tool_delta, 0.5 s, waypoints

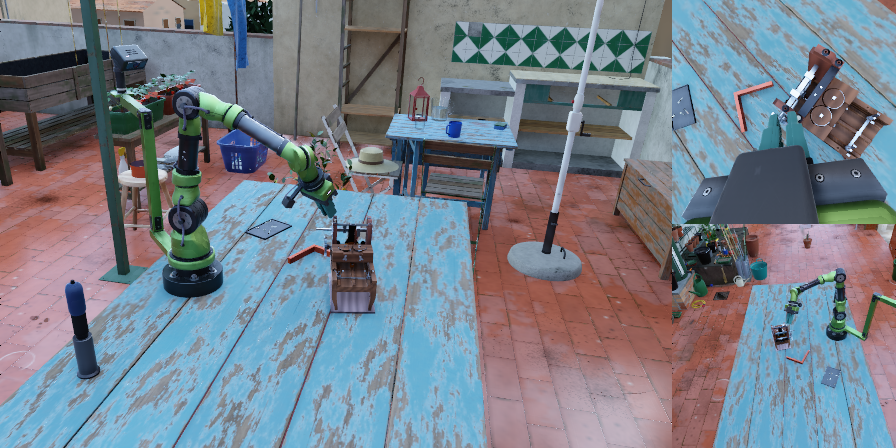R 2 579 1411, 34 82 45, 74 6 -67, 11. Camera 811, 2 40 92, 100 -4 0

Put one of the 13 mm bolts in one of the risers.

R564360548515462547519
